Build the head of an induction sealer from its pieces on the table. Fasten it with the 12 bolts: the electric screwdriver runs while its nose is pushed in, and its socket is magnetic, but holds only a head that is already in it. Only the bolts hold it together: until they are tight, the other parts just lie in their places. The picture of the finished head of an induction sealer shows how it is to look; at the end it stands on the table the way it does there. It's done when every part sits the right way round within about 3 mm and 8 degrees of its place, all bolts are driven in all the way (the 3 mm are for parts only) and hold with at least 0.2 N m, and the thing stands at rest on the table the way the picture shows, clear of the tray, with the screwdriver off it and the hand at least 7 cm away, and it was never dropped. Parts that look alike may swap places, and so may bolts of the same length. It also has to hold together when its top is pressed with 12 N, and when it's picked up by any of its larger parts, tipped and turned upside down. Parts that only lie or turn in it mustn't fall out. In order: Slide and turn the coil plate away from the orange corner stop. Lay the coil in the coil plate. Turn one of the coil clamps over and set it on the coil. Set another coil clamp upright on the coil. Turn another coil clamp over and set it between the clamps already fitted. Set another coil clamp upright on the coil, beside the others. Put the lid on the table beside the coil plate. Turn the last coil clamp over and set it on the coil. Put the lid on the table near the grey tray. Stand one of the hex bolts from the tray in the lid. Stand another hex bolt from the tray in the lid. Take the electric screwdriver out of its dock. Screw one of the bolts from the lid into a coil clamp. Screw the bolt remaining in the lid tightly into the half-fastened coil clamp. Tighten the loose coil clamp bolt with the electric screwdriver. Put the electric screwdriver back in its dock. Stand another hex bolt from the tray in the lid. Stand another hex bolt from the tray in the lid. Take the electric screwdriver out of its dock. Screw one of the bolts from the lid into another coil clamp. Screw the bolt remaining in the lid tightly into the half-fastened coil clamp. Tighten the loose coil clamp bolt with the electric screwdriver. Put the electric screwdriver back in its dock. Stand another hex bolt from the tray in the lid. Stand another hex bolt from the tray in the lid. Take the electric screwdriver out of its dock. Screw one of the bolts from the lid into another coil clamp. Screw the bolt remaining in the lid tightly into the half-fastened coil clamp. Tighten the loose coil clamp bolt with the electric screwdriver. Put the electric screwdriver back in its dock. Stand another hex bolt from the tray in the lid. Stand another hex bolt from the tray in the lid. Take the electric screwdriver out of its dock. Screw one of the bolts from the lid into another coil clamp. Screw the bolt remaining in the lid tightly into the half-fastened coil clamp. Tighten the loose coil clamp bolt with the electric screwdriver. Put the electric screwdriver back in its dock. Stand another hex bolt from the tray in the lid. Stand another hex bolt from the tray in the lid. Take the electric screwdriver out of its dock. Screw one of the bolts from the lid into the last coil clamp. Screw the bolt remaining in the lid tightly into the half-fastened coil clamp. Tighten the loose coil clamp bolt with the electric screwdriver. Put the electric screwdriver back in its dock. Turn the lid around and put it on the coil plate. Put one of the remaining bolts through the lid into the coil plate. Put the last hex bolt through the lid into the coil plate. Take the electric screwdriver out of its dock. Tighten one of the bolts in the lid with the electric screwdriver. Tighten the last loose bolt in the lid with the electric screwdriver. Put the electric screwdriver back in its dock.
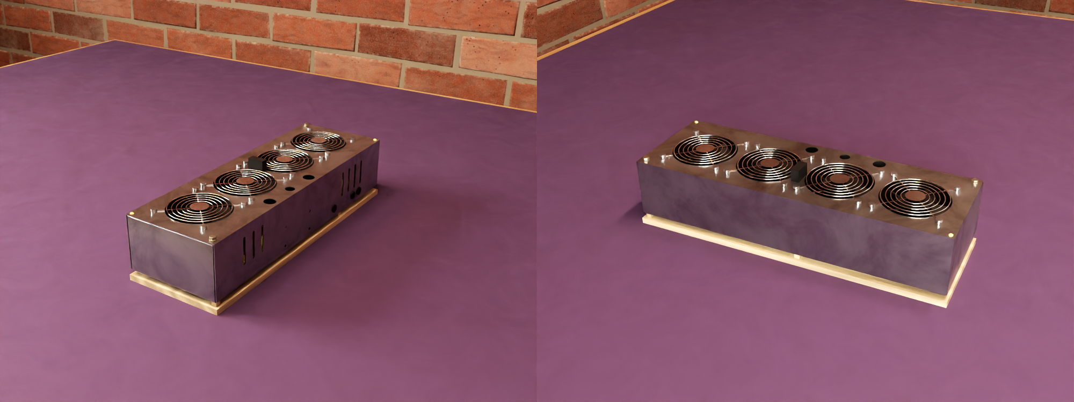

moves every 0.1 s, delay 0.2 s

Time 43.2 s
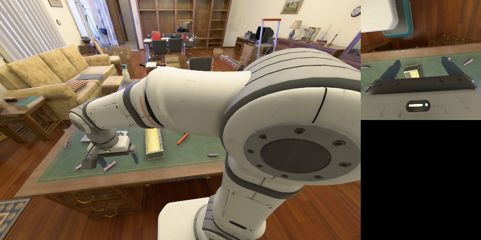C542 R449608308497600502401498485110e525520272

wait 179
R500501502
R500503507
R501506514
R501510522500499500500
R502514530
R503519537500498500500
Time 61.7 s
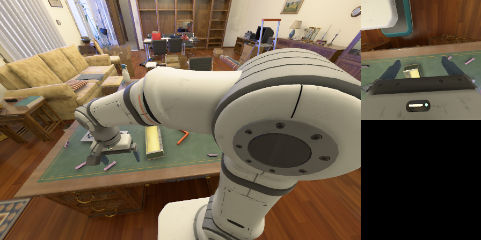C542 R449611314497600502401498485110e523520274

R504521542
R504521544501498500500
R504521545501498500500
R505520544
R505521544500499500500
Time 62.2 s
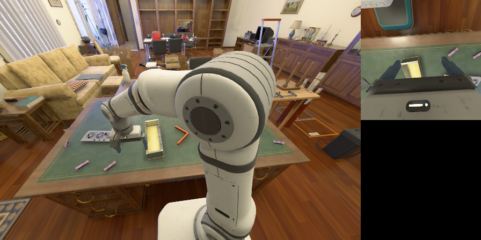C542 R451622336497600502402498481110e513523285

R505521543501498500500
R503522543501498500500
R503522544501498500500
R503522545501498500500
R505521545
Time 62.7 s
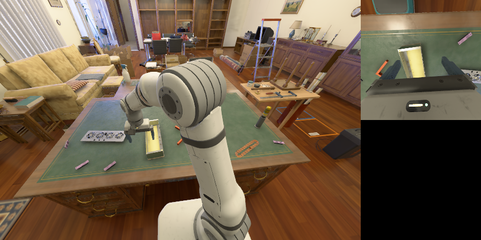C542 R453632358497600502402498479110e506528298

R506520544500498500500
R505520545
R504519543501499500500
R503516536501499500500
R502513527501498500500
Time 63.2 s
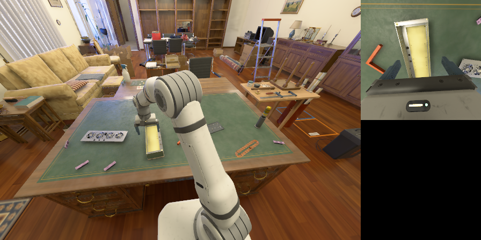C542 R455645385497600502403498476110e499542319

R502509519
R501506511
R501502505
hold
hold
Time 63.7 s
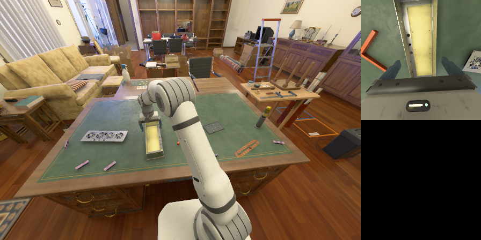C542 R456649394497600503403498474110e497547326

hold
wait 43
R500502499
R499506499
R499513498
R500520498
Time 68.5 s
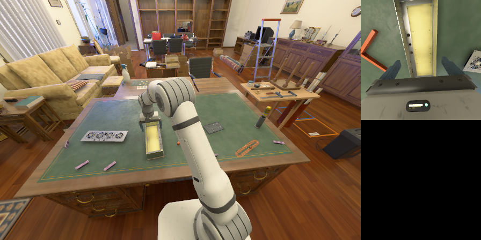C542 R456651394497600503403498474110e497548326

R501525497
R501526498
R501523498500500499500
R501518499
R500512500
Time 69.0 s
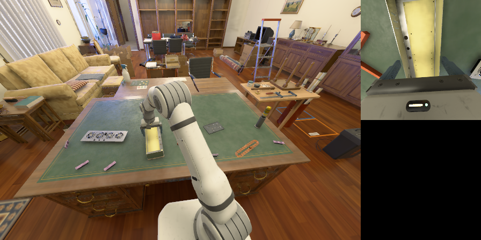C542 R456662393498600503403498474110e495551328

R500507500
hold
hold
R500500500500500500460
R500500500500500500460
R500500500500500500460
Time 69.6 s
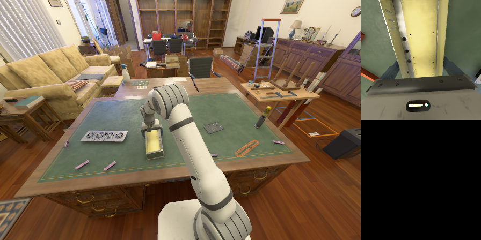C542 R456667393498600503403499474110e494554330

R501499500500500500460
R501499500500500500490
R501499500500500500490
R501499500500500500490
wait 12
R501498500
R501496499500499500500
R502494497500497500500
R503492495500495500500
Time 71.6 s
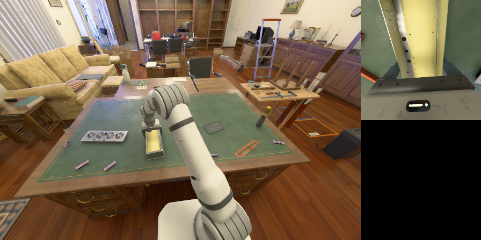C542 R457667393498600503403499474103e494553330

R505492492500491500500
R507492489500487500500
R509494486500485501500
R510496484500483501500
R511498483500482500500
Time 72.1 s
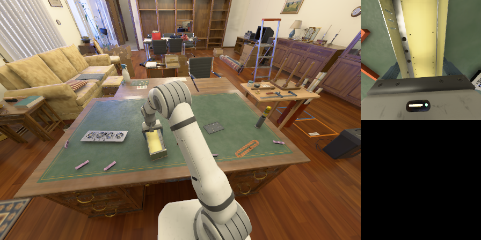C542 R459665390498600502408499461103e496550328

R510498483499483499500
R510498484499483500500
R510498485500482500500
R510498484500482500500
R509498483500483500500
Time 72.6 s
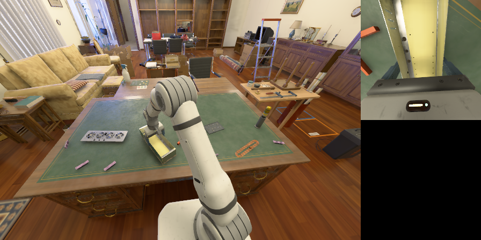C542 R463664382497600501426498432103e499545323

R510499483500483500500
R511498484499482500500
R510498485499482500500
R510498486500483500500
R509500487500485500500
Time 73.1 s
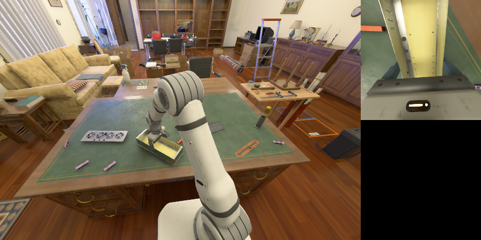C542 R468665374496600500454498411103e502540318

R508501488500488500500
R506502492500492500500
R504502495500494500500
R502502497
R500503498500499500514
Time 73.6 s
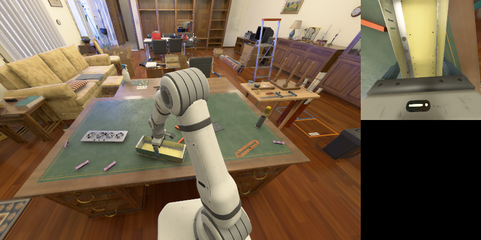C542 R472666369496600499478499402103e504537315

hold
hold
hold
hold
hold
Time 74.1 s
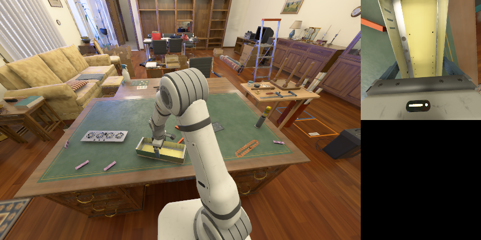C542 R472667368496600499481499402110e503538316

hold
hold
hold
R500500500
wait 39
R500499500
R500496500
R500491500
R500485500
R503482502500501500500
R507481506500504500500
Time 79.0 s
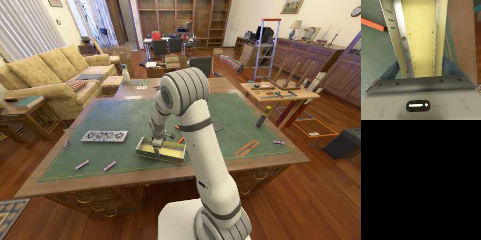C542 R472665368496600499481498402110e505536314

R514484512500508500500
R521489519500513500500
R529495524500517500460
R536500528500520500460
R542502529500522500460
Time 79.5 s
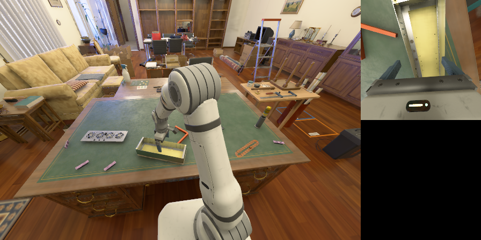C542 R478657373496600500470499405110e510534313

R544502527500523500460
R545501524500523500460
R546502522500522499500
R547502521500521499500
R547501520501521499500
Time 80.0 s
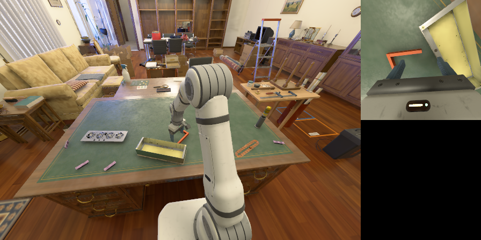C542 R501657387495600501434497425082e519536320

R548501517501522500500
R549502515500522500500
R551502514500521499500
R551501512500520499500
R552500508500521500500
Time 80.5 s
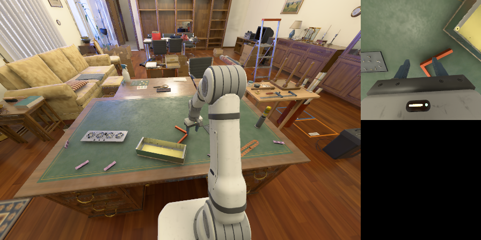C542 R528658396496600502410497457060e531539326

R553501504500521500500
R552501501500520499500
R551502501500520499500
R550502501500520499500
R551502498500520500500
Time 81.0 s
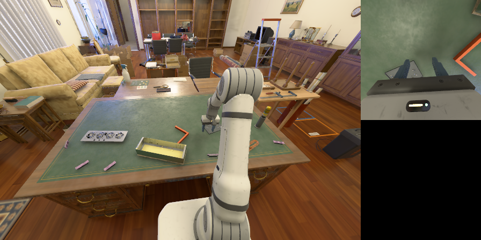C542 R559659399498600503400498498060e547542330

R552501496501520500500
R553502493500520499500
R552503491500520499500
R551502488500520499500
R550501485500519500500
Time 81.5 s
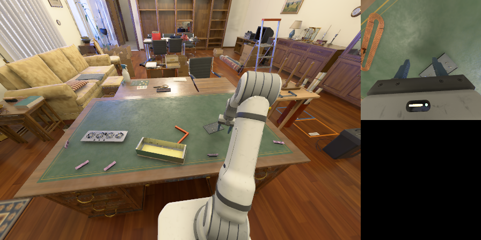C542 R587660396499600504407498536060e560545329

R549501483500519500500
R549501482500519499500
R549501480500519499500
R545501479500518500500
R539501481500516500500
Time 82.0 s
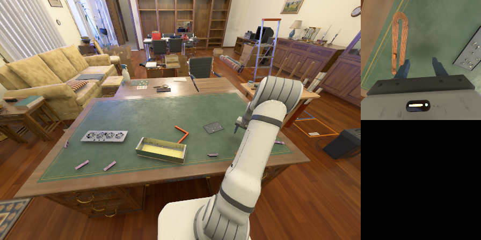C542 R611661388500600504423498564060e571547326

R531501484500512499500
R522501488500508499500
R513500493500505500500
R506500497500503500500
hold
